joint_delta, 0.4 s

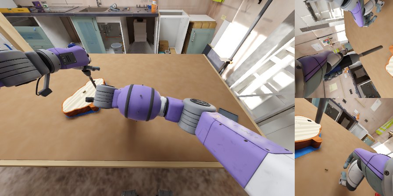R joints 87 -3 -79 87 16 -101 87, 506 122 817, 4 -4 -100, 98 -18 5, 3, tips 18 34 107, 18 60 108, 6 44 74, -10 40 66. L joints 121 80 -95 124 23 -29 -9, 587 278 1037, 88 33 -34, -35 94 0, 0, tips 63 -97 79, 21 -37 82, 5 -33 71, -11 -31 64. Torso joints 378. Base. Head 0 50. Camera 179 0 1253, 64 0 -77, 0 -100 0

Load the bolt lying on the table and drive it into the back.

R527450461395561515614499t500500500i500499500m500500501r500500499 L501500499500505500498501t501501501i500500494m500497495r500498496 T501 B500500500
